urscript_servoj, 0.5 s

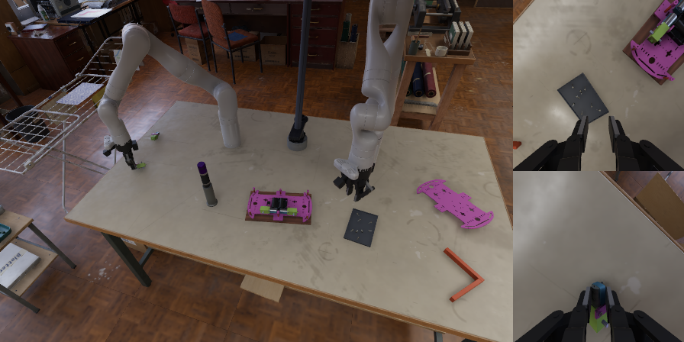R joints -46 43 10 98 -11 37 12, 371 -726 801, 3 -4 -100, -76 -65 0, 19. L joints 20 17 18 116 -6 48 41, 410 293 931, 0 1 -100, -64 -76 -1, 29. Camera 1136 250 1712, -66 -28 -69, -32 94 -8
servoj([-0.8043, 0.7566, 0.1676, 1.7041, -0.1984, 0.6425, 0.2142]) # right
rq_move(198) # right
servoj([0.3566, 0.2882, 0.3116, 2.0265, -0.1100, 0.8425, 0.7147]) # left
rq_move(167) # left

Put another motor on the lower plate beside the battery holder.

servoj([-0.7977, 0.7233, 0.1766, 1.6916, -0.1902, 0.6888, 0.2060]) # right
rq_move(229) # right
